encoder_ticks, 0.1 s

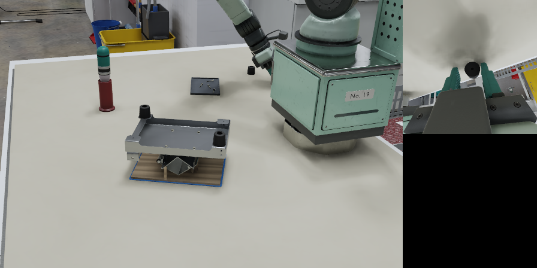R joints 47 77 -47 111 40 36 -82, -71 -384 21, -50 28 -82, -50 -87 1, 42. Camera 674 1010 591, -28 -85 -45, -95 31 2
2577,2928,1519,3314,2503,2461,1112,42

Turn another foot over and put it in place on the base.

2667,2835,1590,3371,2550,2358,1007,42
